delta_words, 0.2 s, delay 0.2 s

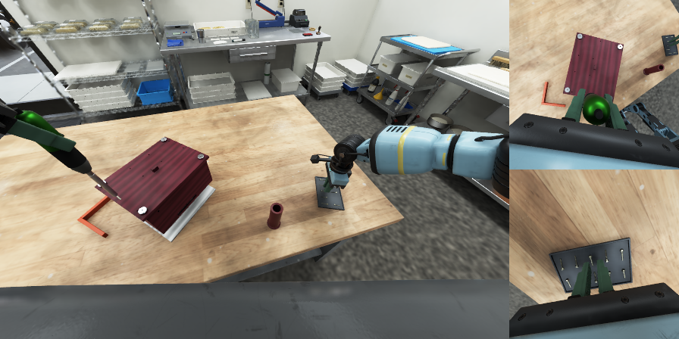R 288 561 379, -1 100 0, 11 0 99, 13. L -350 197 235, 21 91 37, 87 0 -49, 32. Base. Camera 1350, 0 77 64, 100 0 0

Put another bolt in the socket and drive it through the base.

R right 0 L right 2 down 1 near 1 tipaway 0 close 32 B500500500
